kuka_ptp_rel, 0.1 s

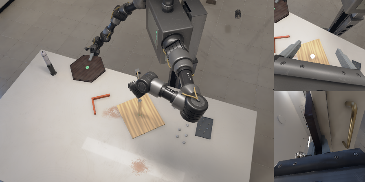R joints 37 38 -85 56 25 54 -27, 571 -224 7, 41 91 0, 0 0 -100, 13. L joints -33 98 47 137 -66 47 -133, 284 326 312, -22 -60 -77, -94 34 0, 110. Torso joints 734. Base. Camera 461 1077 1402, -11 -55 -83, -97 23 -3

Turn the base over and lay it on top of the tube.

R: PTP_REL {A1 0.37, A2 0.65, A3 -0.25, A4 1.17, A5 -0.12, A6 -0.62, A7 0.03}
R: GRIP(0.0)
L: PTP_REL {A1 0.07, A2 -0.11, A3 0.02, A4 0.06, A5 -0.11, A6 0.02, A7 -0.02}
